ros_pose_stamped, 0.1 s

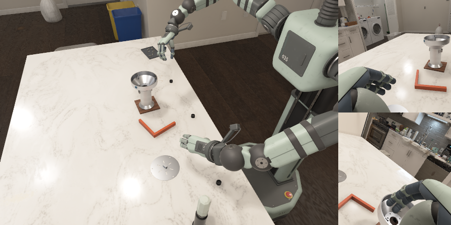R 534 -324 1027, 1 45 -89, 93 34 17, 30, tips 13 18 104, 20 61 105, 5 60 105, -9 34 55. L 572 151 978, -29 -60 -74, -85 51 -8, 81, tips 13 8 104, 18 -86 105, 3 -87 106, -11 -86 102. Base. Camera 810 607 1613, -20 -68 -70, -96 29 -1
right_pose: {position: {x: 0.5344, y: -0.3241, z: 1.0270}, orientation: {x: -0.543, y: -0.807, z: -0.194, w: 0.127}}
right_gripper: {position: 0.0300}
right_thumb: {thumb_x: 0.0126, thumb_y: 0.0178, thumb_z: 0.1042}
right_index: {index_x: 0.0200, index_y: 0.0606, index_z: 0.1054}
right_middle: {middle_x: 0.0050, middle_y: 0.0602, middle_z: 0.1049}
right_ring: {ring_x: -0.0086, ring_y: 0.0338, ring_z: 0.0554}
left_pose: {position: {x: 0.5717, y: 0.1506, z: 0.9777}, orientation: {x: 0.447, y: -0.819, z: 0.209, w: 0.292}}
left_gripper: {position: 0.0806}
left_thumb: {thumb_x: 0.0128, thumb_y: 0.0075, thumb_z: 0.1039}
left_index: {index_x: 0.0181, index_y: -0.0864, index_z: 0.1049}
left_middle: {middle_x: 0.0031, middle_y: -0.0868, middle_z: 0.1057}
left_ring: {ring_x: -0.0106, ring_y: -0.0863, ring_z: 0.1023}
base: {forward: 0.0000, left: 0.0000, turn_left: 0.000}

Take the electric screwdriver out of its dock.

right_pose: {position: {x: 0.5342, y: -0.3243, z: 1.0269}, orientation: {x: -0.543, y: -0.807, z: -0.194, w: 0.127}}
right_thumb: {thumb_x: 0.0125, thumb_y: 0.0180, thumb_z: 0.1041}
right_index: {index_x: 0.0200, index_y: 0.0608, index_z: 0.1054}
right_middle: {middle_x: 0.0050, middle_y: 0.0600, middle_z: 0.1050}
right_ring: {ring_x: -0.0086, ring_y: 0.0338, ring_z: 0.0555}
left_pose: {position: {x: 0.5587, y: 0.1700, z: 0.9721}, orientation: {x: 0.468, y: -0.756, z: 0.312, w: 0.334}}
left_thumb: {thumb_x: 0.0128, thumb_y: 0.0085, thumb_z: 0.1036}
left_index: {index_x: 0.0181, index_y: -0.0870, index_z: 0.1047}
left_middle: {middle_x: 0.0032, middle_y: -0.0876, middle_z: 0.1056}
left_ring: {ring_x: -0.0106, ring_y: -0.0878, ring_z: 0.1022}
base: {forward: 0.0000, left: -0.0001, turn_left: 0.000}
